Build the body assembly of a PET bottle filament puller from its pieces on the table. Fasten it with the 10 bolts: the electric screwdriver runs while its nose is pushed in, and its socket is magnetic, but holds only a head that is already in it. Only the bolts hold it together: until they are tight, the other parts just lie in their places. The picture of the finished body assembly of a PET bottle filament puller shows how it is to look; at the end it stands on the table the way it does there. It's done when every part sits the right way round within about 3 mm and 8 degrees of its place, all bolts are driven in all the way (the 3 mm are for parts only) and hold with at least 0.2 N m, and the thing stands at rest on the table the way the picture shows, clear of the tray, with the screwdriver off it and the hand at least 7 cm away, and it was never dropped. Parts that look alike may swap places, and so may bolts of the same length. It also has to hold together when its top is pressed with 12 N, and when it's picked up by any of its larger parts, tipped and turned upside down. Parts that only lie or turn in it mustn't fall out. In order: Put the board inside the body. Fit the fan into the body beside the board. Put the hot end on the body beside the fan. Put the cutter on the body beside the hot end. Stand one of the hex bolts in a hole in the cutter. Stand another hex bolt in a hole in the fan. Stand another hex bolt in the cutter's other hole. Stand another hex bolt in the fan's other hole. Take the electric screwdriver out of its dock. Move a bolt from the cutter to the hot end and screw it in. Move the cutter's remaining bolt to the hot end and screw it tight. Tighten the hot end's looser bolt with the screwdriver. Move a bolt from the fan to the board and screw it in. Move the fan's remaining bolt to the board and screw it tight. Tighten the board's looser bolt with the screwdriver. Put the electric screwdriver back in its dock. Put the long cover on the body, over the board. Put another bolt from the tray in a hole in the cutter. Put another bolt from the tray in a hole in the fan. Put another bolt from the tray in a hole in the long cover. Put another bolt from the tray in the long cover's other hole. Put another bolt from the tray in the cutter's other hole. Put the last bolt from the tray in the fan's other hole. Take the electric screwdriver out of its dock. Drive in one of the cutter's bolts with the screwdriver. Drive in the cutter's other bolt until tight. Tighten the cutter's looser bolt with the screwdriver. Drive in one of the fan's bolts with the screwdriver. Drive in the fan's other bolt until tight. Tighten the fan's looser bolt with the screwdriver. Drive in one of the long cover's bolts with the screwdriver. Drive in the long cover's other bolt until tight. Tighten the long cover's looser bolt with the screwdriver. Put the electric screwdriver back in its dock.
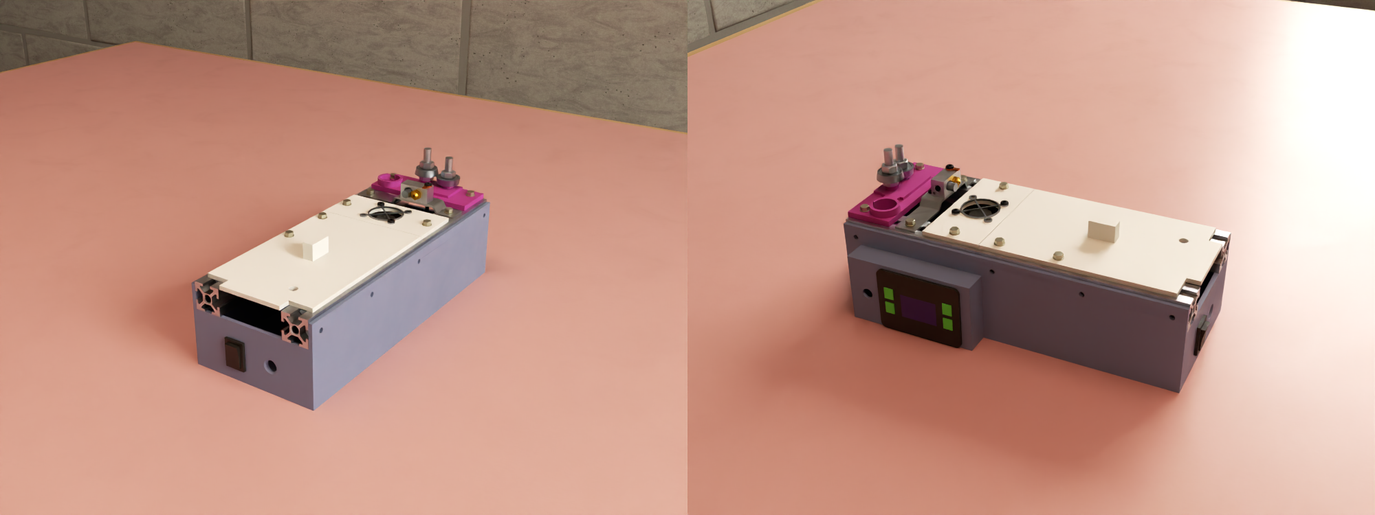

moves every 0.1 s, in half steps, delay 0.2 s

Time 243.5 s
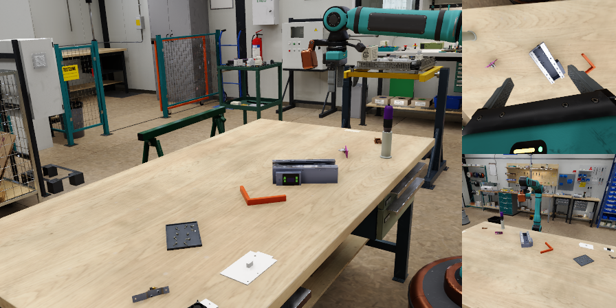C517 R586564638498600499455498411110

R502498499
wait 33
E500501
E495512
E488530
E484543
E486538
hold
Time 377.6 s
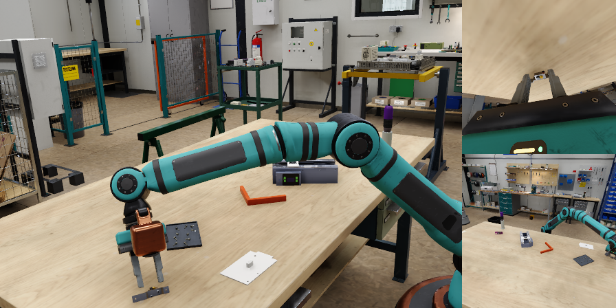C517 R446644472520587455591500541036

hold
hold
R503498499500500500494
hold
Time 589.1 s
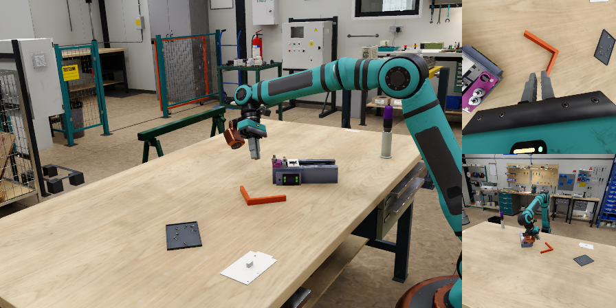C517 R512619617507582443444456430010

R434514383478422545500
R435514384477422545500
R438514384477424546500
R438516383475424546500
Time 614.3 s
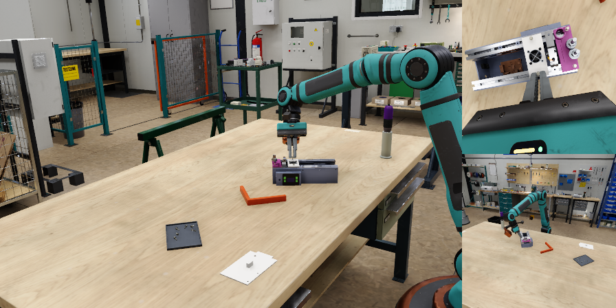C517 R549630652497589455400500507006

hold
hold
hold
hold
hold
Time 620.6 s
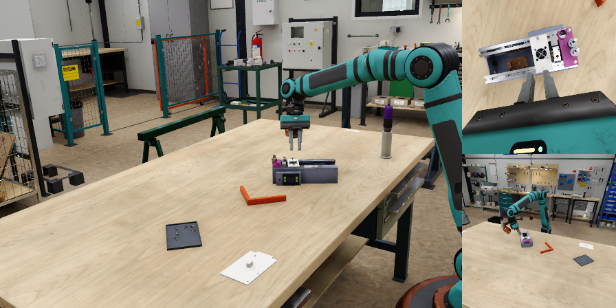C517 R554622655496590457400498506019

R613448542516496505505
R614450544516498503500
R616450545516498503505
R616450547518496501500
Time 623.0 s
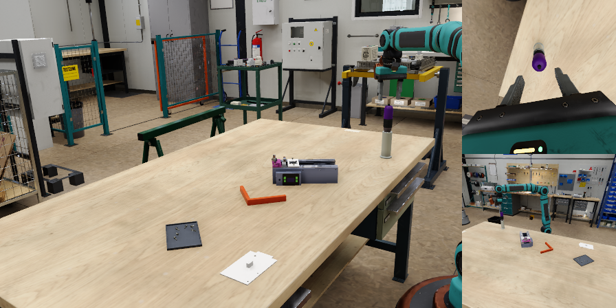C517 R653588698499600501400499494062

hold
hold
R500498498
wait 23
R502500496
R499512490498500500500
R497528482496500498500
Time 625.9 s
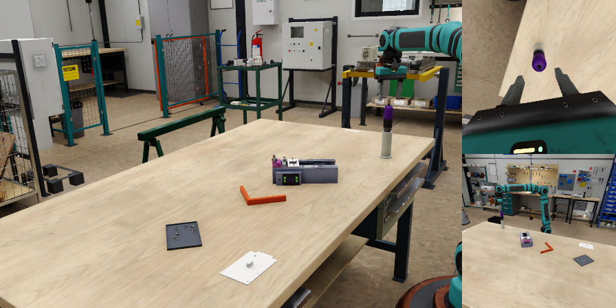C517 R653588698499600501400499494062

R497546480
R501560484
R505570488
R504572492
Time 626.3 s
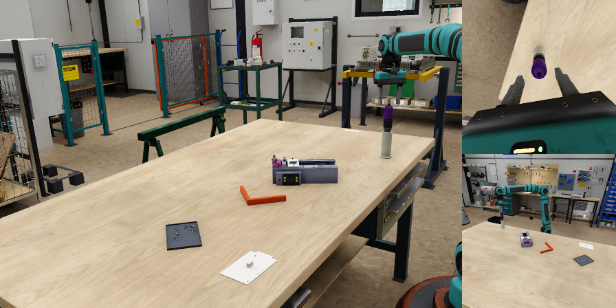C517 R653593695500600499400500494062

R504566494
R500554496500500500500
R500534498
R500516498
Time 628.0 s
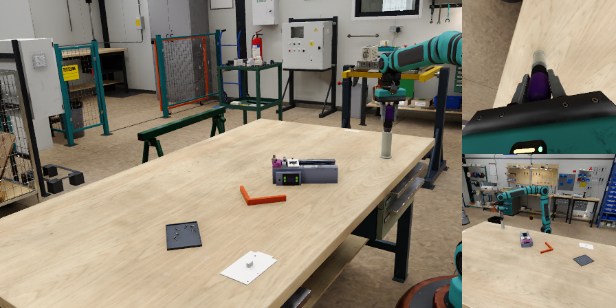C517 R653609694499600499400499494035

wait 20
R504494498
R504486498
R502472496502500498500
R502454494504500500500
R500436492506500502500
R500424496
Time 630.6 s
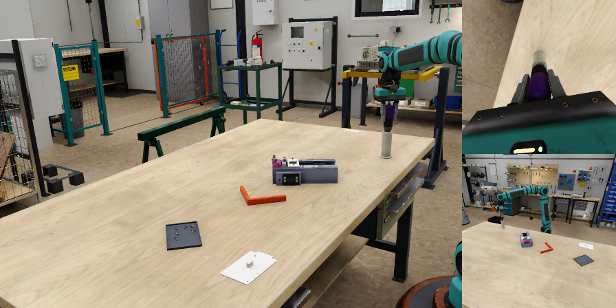C517 R653608694500600499400500494035

R500410498
R500392500
R500384498
R496394498
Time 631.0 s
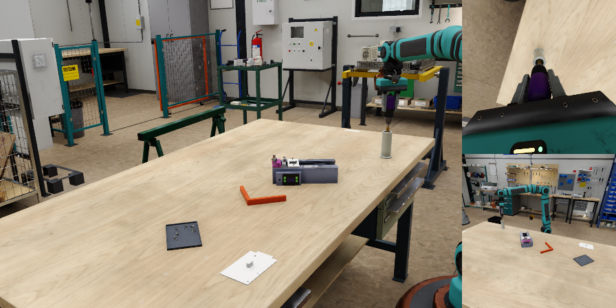C517 R653597694499600501400499494035

R480418491502504500500
R451444481500508500500
R420464468500514500500
R393478456500520500500
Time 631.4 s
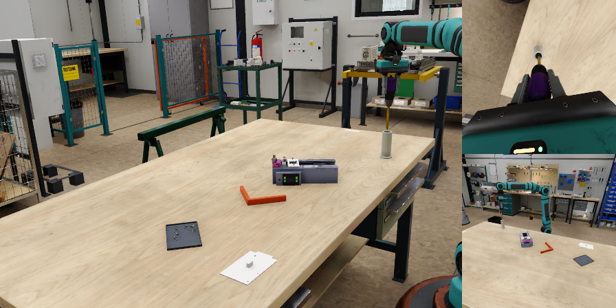C517 R652579694499600502400499495035

R381488452502522502500
R375496452500524502500
R371502455500524502500
R372506457500524502500
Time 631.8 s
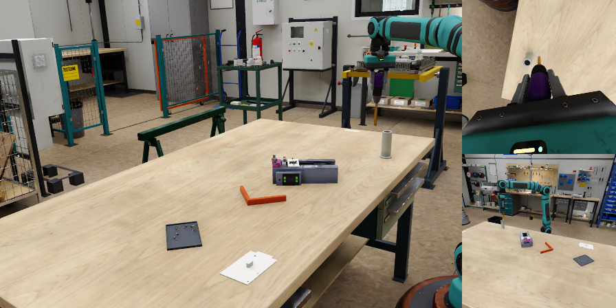C517 R636575688499600502400499505035

R371508456500524502500
R375506454500524502500
R378506453500524502500
R380504453500524502500
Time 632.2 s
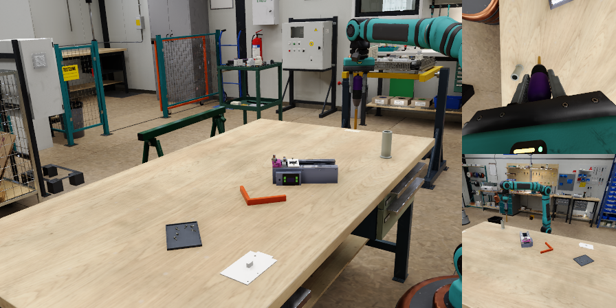C517 R613576680499600501402499519035

R378504451501524502500
R377506451501524502500
R374506452499524503500
R375506455498524501500
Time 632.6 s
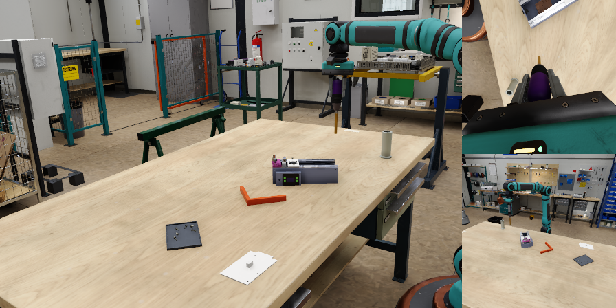C517 R592577672499600501406498533035

R371508456498524501500
R372508456500524500500
R373510452501524502500
R373510456501524502500
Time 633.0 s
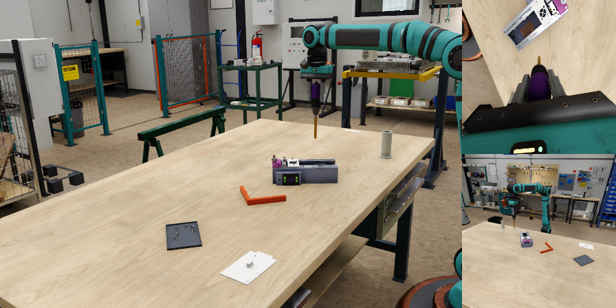C517 R570579665499600501412499547035

R375512458499522503500
R379518461498522501500
R397524464498518501500
R427530471501514502500
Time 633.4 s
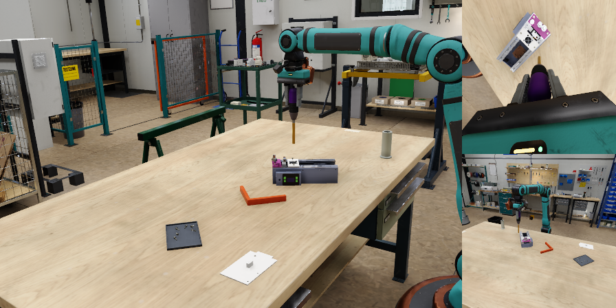C517 R548581657499600501419499559035

R458530480501508502500
R482518489
hold
hold
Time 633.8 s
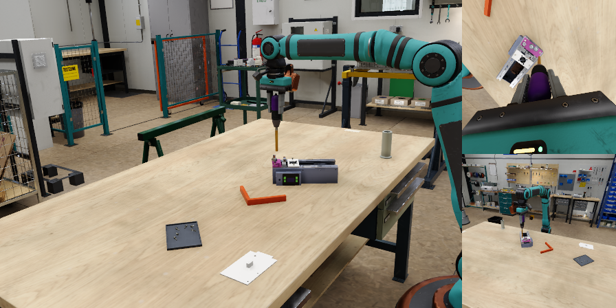C517 R534587652499600501425499566035

hold
hold
R501496499
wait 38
R503498497
R509506495
R513516494
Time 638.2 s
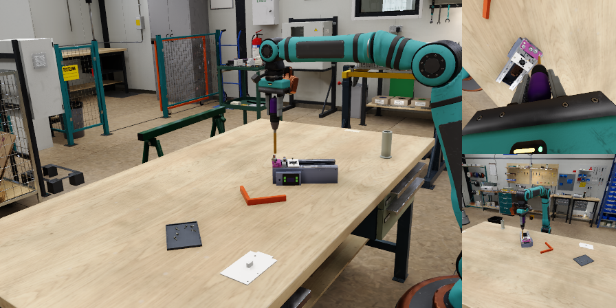C517 R533588652499600501425499566035

R513522494
R509522495
R506516497
R503510497
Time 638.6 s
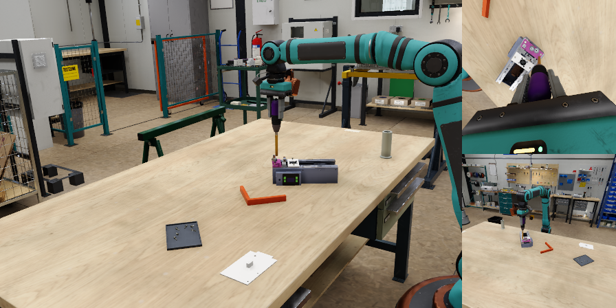C517 R534591651499600501425499566035

R503506497
R500504497
hold
hold
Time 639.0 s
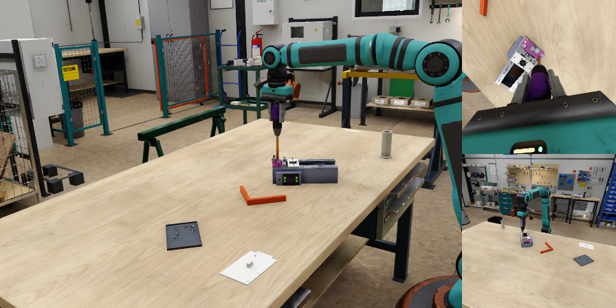C517 R535594651499600501425499566035

hold
hold
hold
hold
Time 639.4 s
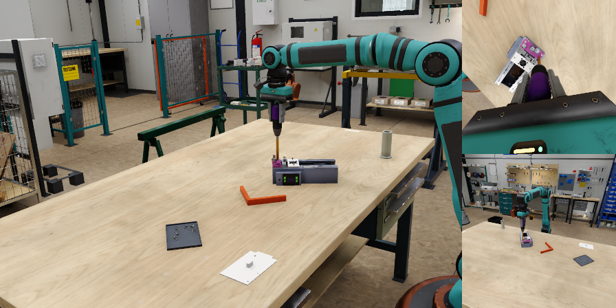C517 R535594651499600501425499566035

hold
hold
hold
hold
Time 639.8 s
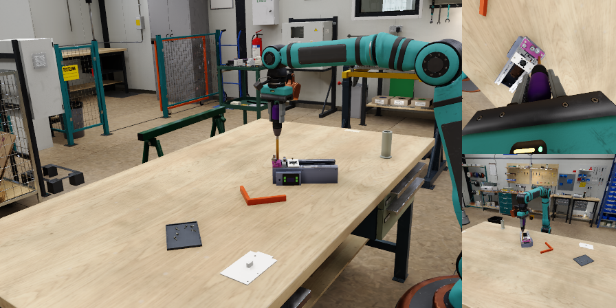C517 R535594651499600501425499566035

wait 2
R500494497
R501484499
R497476500
R490476501
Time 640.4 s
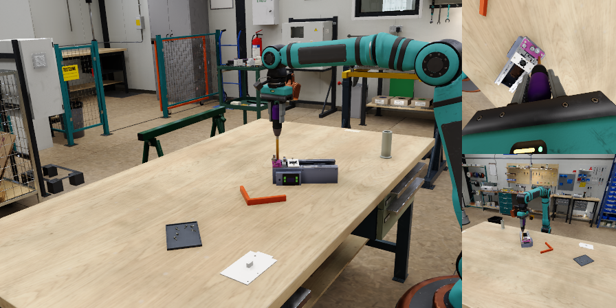C517 R535594651499600501425499566035

R484486501
R484498501
R492500500
R497502500
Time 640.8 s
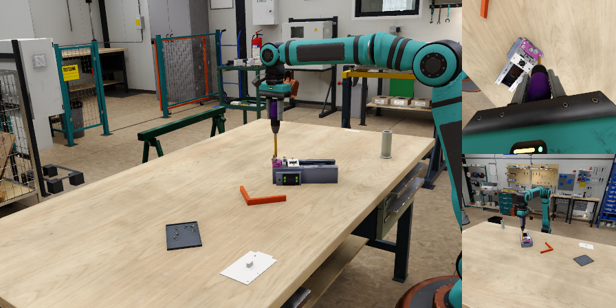C517 R533592652499600501425499566035

R499502499
hold
hold
hold
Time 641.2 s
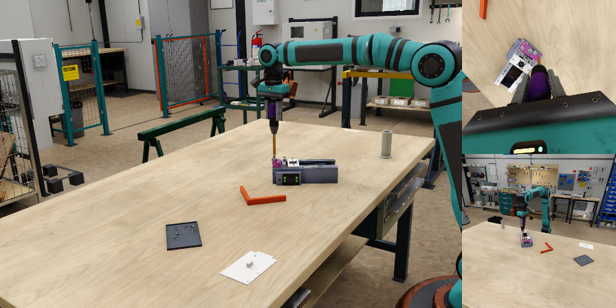C517 R532592652499600501425499566035

R503502497
hold
hold
hold
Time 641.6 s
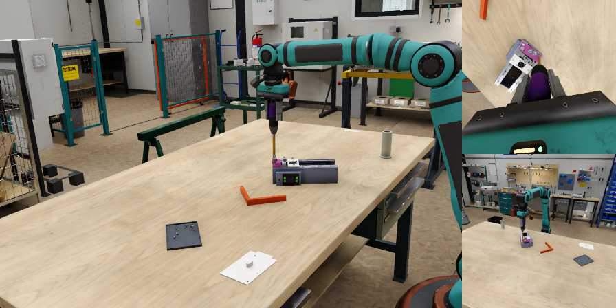C517 R532592652498600500425499566035

hold
hold
hold
hold
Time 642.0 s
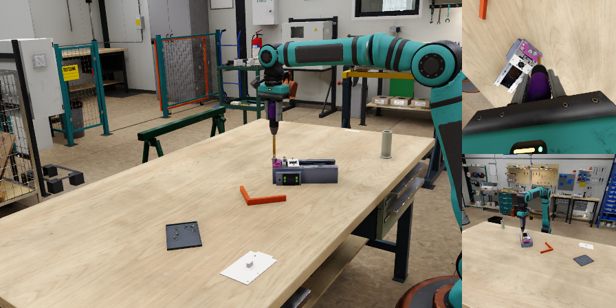C517 R532593652499600501425499566035

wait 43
R501494499
R501492499
R501488499
R503484497
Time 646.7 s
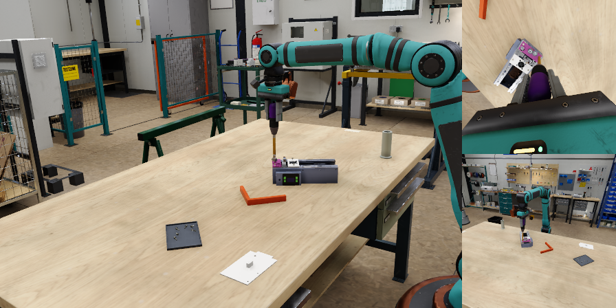C517 R532593652499600501425499566035

R503480497
R503480497
R504472499
R507464499
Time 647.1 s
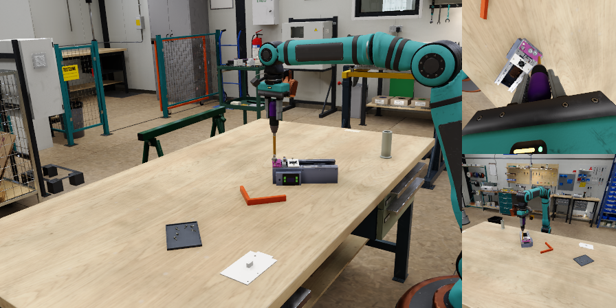C517 R532591652499600501425499566035

R527464497499500501500
R547476496
R551496494497500500500
R539512495
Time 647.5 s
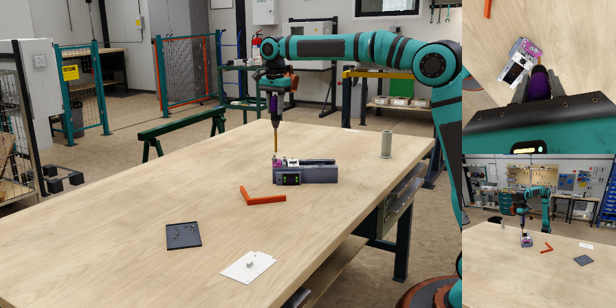C517 R534586652498600500425499566035

R521516497
hold
hold
hold
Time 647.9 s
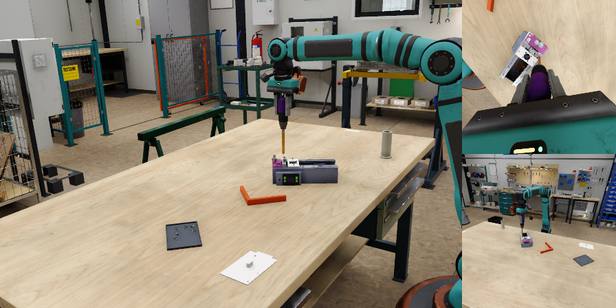C517 R541588652499600499425500566035

hold
R500496497
hold
hold
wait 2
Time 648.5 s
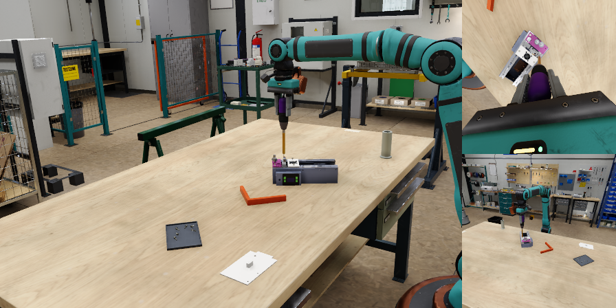C517 R541588651499600499425500566035

hold
hold
hold
hold
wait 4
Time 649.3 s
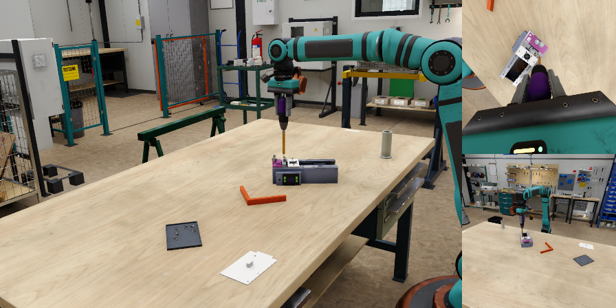C517 R541588651499600499425500566035

hold
hold
hold
hold
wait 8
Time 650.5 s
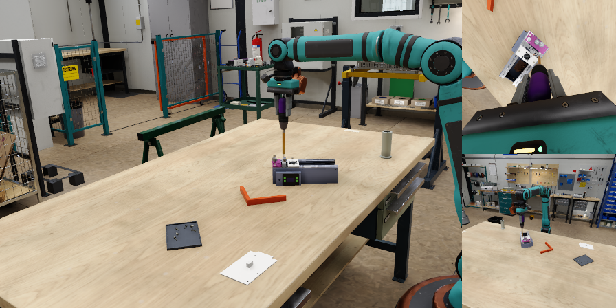C517 R541588651499600499425500566035

hold
hold
hold
hold
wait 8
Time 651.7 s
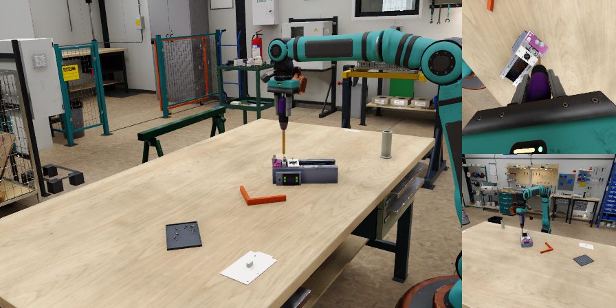C517 R541588651499600499425500566035

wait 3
R500498497
R500504497
R500510497
R502512496
